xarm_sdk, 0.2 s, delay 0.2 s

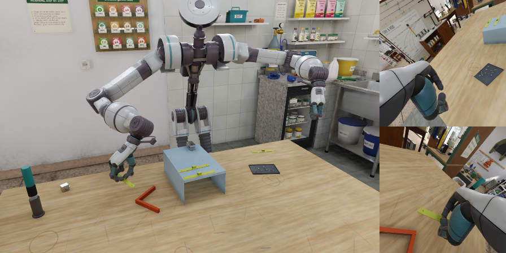R 607 -572 116, 0 -4 -100, 33 -94 4, 0, tips 24 46 133, 27 69 135, 8 56 79. L 615 451 274, 0 0 -100, -87 50 0, 1, tips 24 -43 133, 27 -74 135, 9 -54 92. Base. Camera 1628 -609 752, -88 31 -37, 33 94 -1
right.set_servo_cartesian([607.2, -571.9, 115.8, 178.0, 0.9, 19.2])
right.set_gripper_position(0)
right.move_thumb(24.4, 46.0, 132.8)
right.move_index(27.3, 69.1, 135.3)
right.move_middle(8.5, 55.9, 79.0)
left.set_servo_cartesian([615.1, 451.3, 274.3, -179.9, 0.0, -119.9])
left.set_gripper_position(6)
left.move_thumb(24.1, -42.9, 133.0)
left.move_index(26.9, -73.8, 135.3)
left.move_middle(8.8, -54.5, 92.4)
base.move(0.0, 0.0, 0.0)

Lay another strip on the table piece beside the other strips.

right.set_servo_cartesian([606.0, -530.4, 142.6, 179.1, 1.0, 39.2])
right.set_gripper_position(4)
right.move_thumb(25.5, 52.5, 129.7)
right.move_index(28.5, 62.1, 131.3)
right.move_middle(8.5, 55.5, 79.3)
left.set_servo_cartesian([615.1, 451.2, 274.4, -179.9, 0.0, -119.9])
left.set_gripper_position(7)
left.move_thumb(24.2, -43.2, 133.1)
left.move_index(26.1, -73.7, 135.3)
left.move_middle(8.8, -54.5, 92.5)
